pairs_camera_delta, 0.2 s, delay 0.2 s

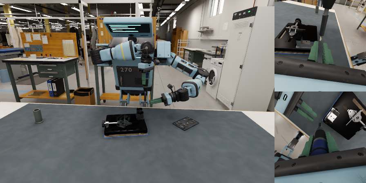R 53 -61 947, -1 94 33, -56 27 -78, 31. L 98 69 992, -97 23 6, 0 -27 96, 13. Base. Camera 1271, 1 -94 -33

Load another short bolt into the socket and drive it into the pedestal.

R: position x=-43 y=+24 z=-44 rotation rx=+0.1 ry=+0.0 rz=+0.0 grip=-31 | L: position x=+70 y=+5 z=-30 rotation rx=-15.0 ry=+15.5 rz=-20.2 | base forward=+0 left=+0 turn_left=+0.0
